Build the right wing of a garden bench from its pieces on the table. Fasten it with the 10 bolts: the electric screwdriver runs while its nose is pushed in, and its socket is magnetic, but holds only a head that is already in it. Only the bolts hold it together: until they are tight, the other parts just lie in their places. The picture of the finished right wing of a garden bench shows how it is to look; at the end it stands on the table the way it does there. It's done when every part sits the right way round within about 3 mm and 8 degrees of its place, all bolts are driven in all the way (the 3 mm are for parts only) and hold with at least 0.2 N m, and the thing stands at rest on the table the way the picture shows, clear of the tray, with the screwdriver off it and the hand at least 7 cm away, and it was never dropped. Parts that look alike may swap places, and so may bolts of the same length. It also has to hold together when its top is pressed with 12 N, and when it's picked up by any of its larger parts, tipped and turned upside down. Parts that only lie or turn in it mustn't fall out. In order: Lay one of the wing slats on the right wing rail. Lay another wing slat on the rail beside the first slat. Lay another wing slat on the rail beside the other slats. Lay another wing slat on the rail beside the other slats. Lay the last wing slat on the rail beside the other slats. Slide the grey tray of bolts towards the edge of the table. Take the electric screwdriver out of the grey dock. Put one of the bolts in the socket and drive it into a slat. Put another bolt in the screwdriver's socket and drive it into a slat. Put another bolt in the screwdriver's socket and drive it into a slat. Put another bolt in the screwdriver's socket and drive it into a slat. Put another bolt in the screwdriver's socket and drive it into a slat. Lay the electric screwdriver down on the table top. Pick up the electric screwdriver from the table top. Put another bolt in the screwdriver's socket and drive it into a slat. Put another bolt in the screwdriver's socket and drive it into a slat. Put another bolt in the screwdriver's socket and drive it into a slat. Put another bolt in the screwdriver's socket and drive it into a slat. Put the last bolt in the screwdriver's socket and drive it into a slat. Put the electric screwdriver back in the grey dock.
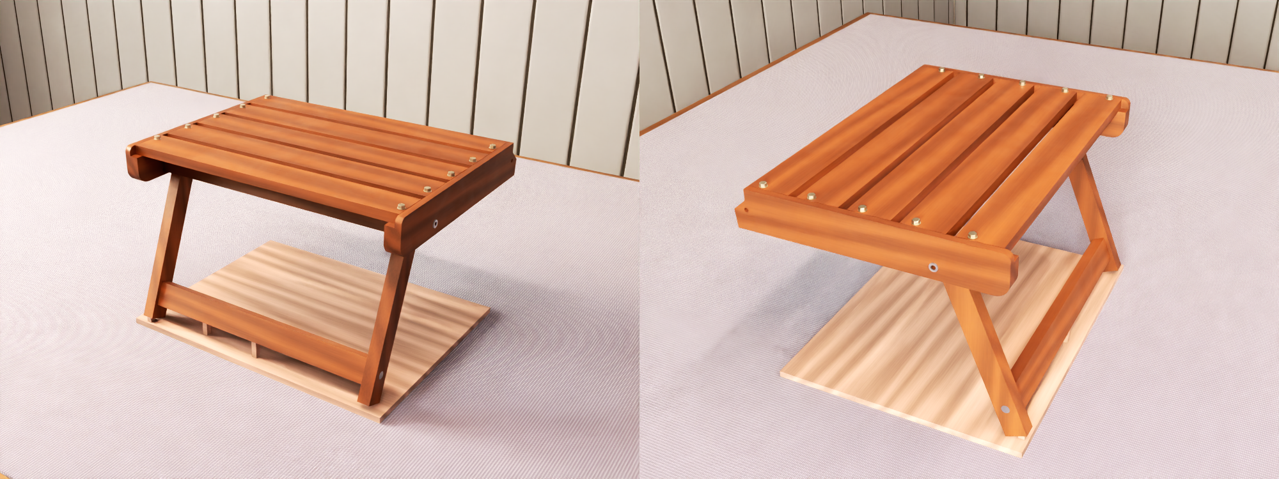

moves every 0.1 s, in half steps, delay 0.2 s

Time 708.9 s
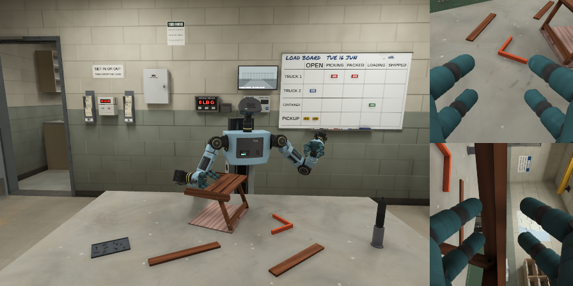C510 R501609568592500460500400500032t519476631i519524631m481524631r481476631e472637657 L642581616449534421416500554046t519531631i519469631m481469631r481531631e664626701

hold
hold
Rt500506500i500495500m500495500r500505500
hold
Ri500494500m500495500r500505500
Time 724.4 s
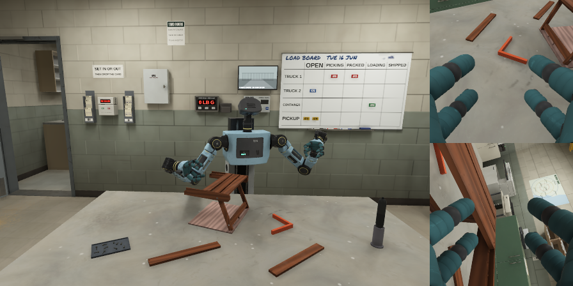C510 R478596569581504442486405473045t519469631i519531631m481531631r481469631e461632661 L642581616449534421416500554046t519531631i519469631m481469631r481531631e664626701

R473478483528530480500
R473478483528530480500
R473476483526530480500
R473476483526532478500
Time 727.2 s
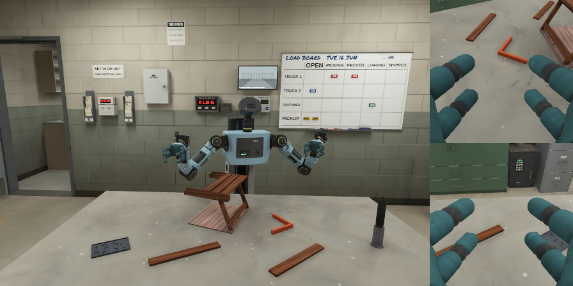C510 R447571545486521403401500514045t519469631i519531631m481531631r481469631e456619646 L642581616449534421416500554046t519531631i519469631m481469631r481531631e664626701

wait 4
B500502499
B501508497
B502518493
B504528490
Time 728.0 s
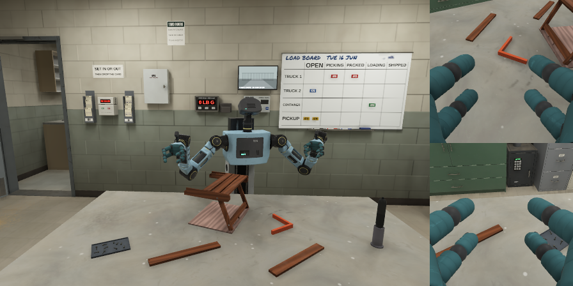C510 R447571545486521403401500515045t519469631i519531631m481531631r481469631e457619646 L642581616449534421416500554046t519531631i519469631m481469631r481531631e665626701

B505537486
B507545483
B508552480
B508558478
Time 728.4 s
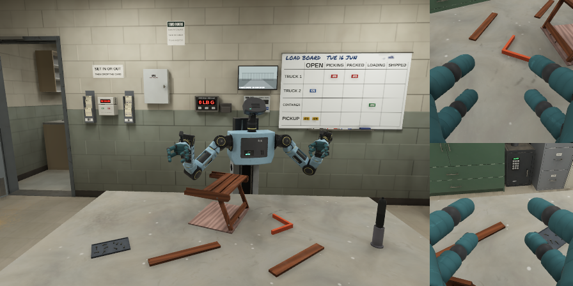C510 R455571550482521404402500518045t519469631i519531631m481531631r481469631e470619651 L652581614446534423418500557046t519531631i519469631m481469631r481531631e680626698

B509562476
B510565475
B510567475
B510567475
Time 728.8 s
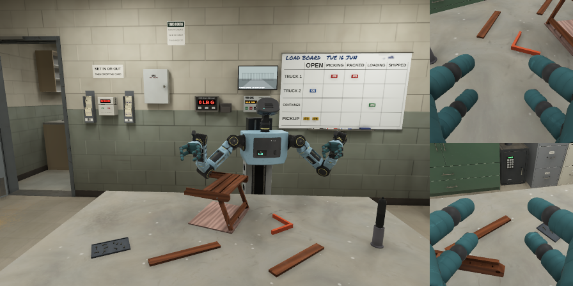C510 R470571558476521405403500525045t519469631i519531631m481531631r481469631e493619659 L672581609441534427422500563046t519531631i519469631m481469631r481531631e706626690

R501498502 B510565475
B509562476
B508558478
B507552480
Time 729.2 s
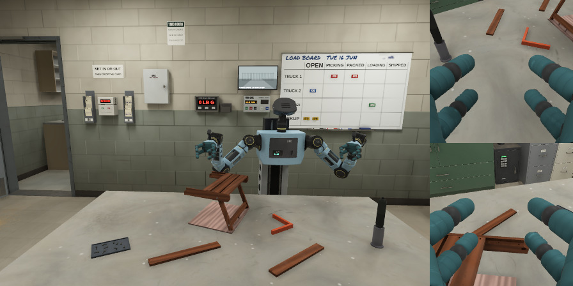C510 R489570566469521407405500532045t519469631i519531631m481531631r481469631e518619665 L693581601436534432427500568046t519531631i519469631m481469631r481531631e733626680

B507545483
B506537486
B504528489
B502518493
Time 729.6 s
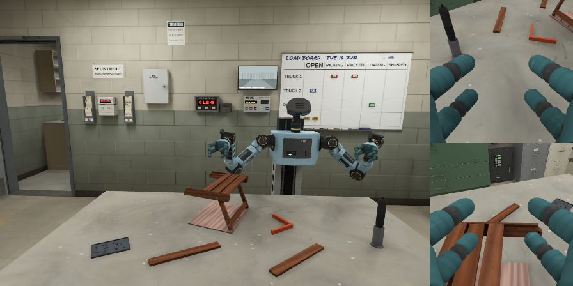C510 R503570571463521409407500538045t519469631i519531631m481531631r481469631e536619668 L709581594432534435431500572046t519531631i519469631m481469631r481531631e751626671

B501508497
hold
hold
hold
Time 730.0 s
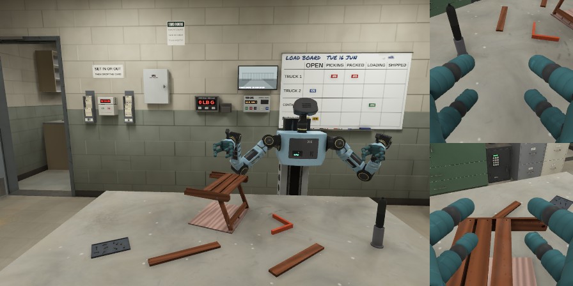C510 R507570573462521410408500539045t519469631i519531631m481531631r481469631e540619668 L713581592431534437432500574046t519531631i519469631m481469631r481531631e756626669

hold
hold
hold
hold
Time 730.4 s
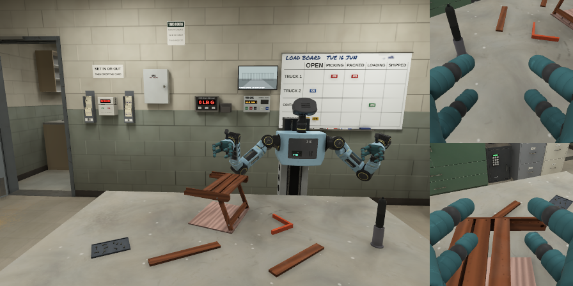C510 R506571573462521410408500539045t519469631i519531631m481531631r481469631e540619668 L713581592431534437432500574046t519531631i519469631m481469631r481531631e756626669

hold
hold
hold
hold
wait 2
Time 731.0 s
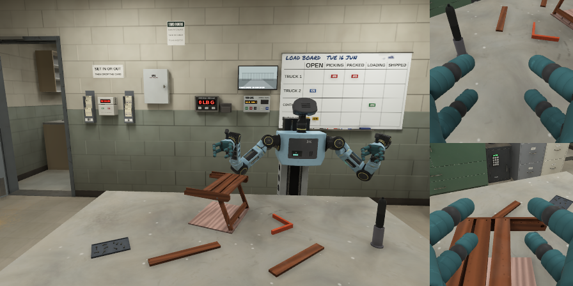C510 R506571573462521410408500539045t519469631i519531631m481531631r481469631e540619668 L713581592431534437432500574046t519531631i519469631m481469631r481531631e756626669

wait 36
R501506502
R502516504
R502536504
R502558504
R502574504
R502584504500502500500
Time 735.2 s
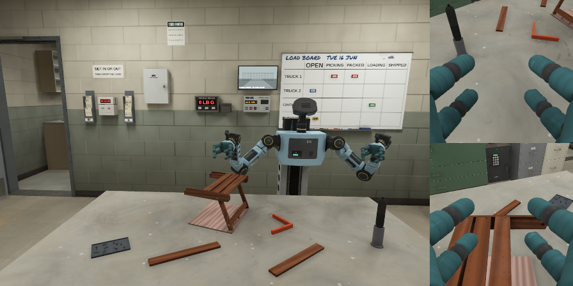C510 R506575573462521410408500539045t519469631i519531631m481531631r481469631e542622670 L713581592431534437432500574046t519531631i519469631m481469631r481531631e756626669

R502574504
R503558503
R502534504
R501516502
